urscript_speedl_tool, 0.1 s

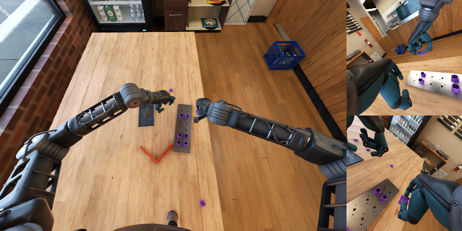R 138 574 285, 0 100 0, -13 0 99, 8, tips 17 31 107, 18 64 108, 6 43 68, -10 41 60. L -34 552 304, 15 99 -1, -79 11 -60, 18, tips 17 -24 106, 17 -70 108, 6 -43 74, -10 -40 66. Base. Head 7 65. Camera 690, 0 91 42, 100 0 0

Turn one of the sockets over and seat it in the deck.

speedl(in_tool([0.017, 0.035, 0.045, 0.00, 0.04, -0.69]), a=5) # right
rq_move(255) # right
set_thumb([0.000, 0.000, 0.000]) # right
set_index([0.000, 0.000, 0.000]) # right
set_middle([0.000, 0.000, 0.000]) # right
set_ring([0.000, 0.000, 0.000]) # right
speedl(in_tool([-0.131, 0.025, 0.040, -0.30, -0.35, 0.17]), a=5) # left
rq_move(208) # left
set_thumb([0.000, 0.000, 0.000]) # left
set_index([0.000, 0.000, 0.000]) # left
set_middle([0.000, 0.000, 0.000]) # left
set_ring([0.000, 0.000, 0.000]) # left
set_base([0.000, 0.000, 0.00])
set_head([0.00, 0.00])
